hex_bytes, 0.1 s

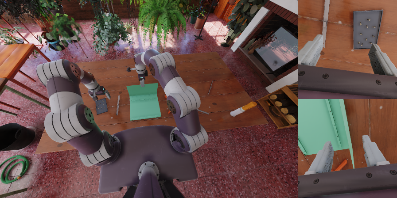R -53 637 526, 1 100 0, -12 0 99, 60. L -363 675 397, 0 100 0, -99 0 -12, 94. Base. Camera 1595, 0 87 50, 100 0 0

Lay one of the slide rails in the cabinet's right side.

8008007F88008008005C9800800800800800800000800800800
